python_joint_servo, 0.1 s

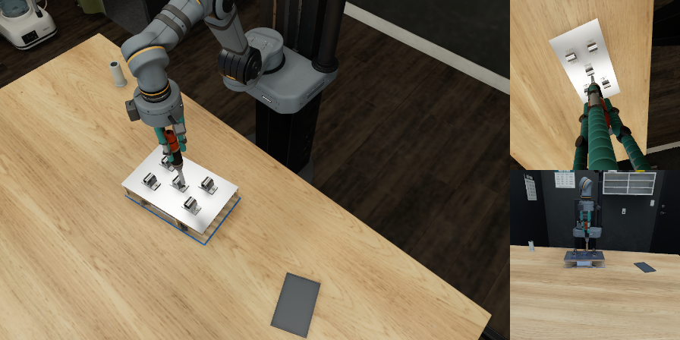R joints -16 4 14 85 -29 98 42, 541 120 260, 0 2 -100, -87 -50 -1, 33. Torso joints 666. Base. Camera 866 693 1080, -42 -38 -83, -67 74 0
arm.servo_j([-0.284, 0.074, 0.240, 1.476, -0.502, 1.709, 0.736])
arm.gripper.move(0.033)
torso.move(0.666)
base.move(0.000, 0.000, 0.000)

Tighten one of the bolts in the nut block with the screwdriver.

arm.servo_j([-0.287, 0.079, 0.238, 1.504, -0.485, 1.671, 0.750])
arm.gripper.move(0.000)
